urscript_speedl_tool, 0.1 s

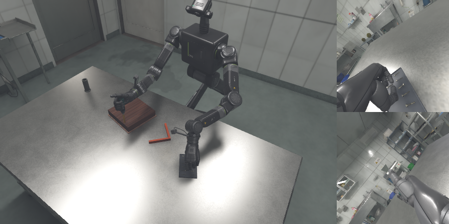R -252 824 923, 11 -3 -99, -99 -3 -11, 0, tips 65 95 79, 22 48 75, 5 44 74, -11 42 72, -29 45 73. L 108 1036 691, -1 100 -5, 9 5 99, 0, tips 17 -35 107, 18 -58 108, 6 -43 74, -10 -40 66, -21 -39 60. Base. Camera 1059, 0 68 73, 100 -1 0

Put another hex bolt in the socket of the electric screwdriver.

speedl(in_tool([-0.008, 0.003, 0.001, 0.00, 0.00, 0.00]), a=5) # right
rq_move(255) # right
set_thumb([0.000, 0.000, 0.000]) # right
set_index([0.000, 0.000, 0.000]) # right
set_middle([0.000, 0.000, 0.000]) # right
set_ring([0.000, 0.000, 0.000]) # right
set_little([0.000, 0.000, 0.000]) # right
speedl(in_tool([0.000, 0.000, 0.000, 0.00, 0.00, 0.00]), a=5) # left
rq_move(254) # left
set_thumb([0.000, 0.000, 0.000]) # left
set_index([0.000, 0.000, 0.000]) # left
set_middle([0.000, 0.000, 0.000]) # left
set_ring([0.000, 0.000, 0.000]) # left
set_little([0.000, 0.000, 0.000]) # left
set_base([0.000, 0.000, 0.00])
